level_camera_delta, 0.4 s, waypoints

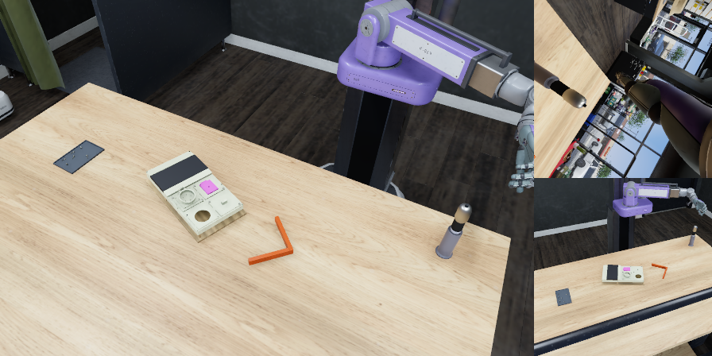R 575 720 744, -90 32 -31, 37 15 -92, 0, tips 64 95 80, 23 89 110, 5 93 116, -14 87 111, -32 77 96. Base. Camera 1021, 1 71 71, 100 -1 0

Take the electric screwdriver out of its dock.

R517508499500498501500t500499501m500501501r500500500l500500500 B500500500
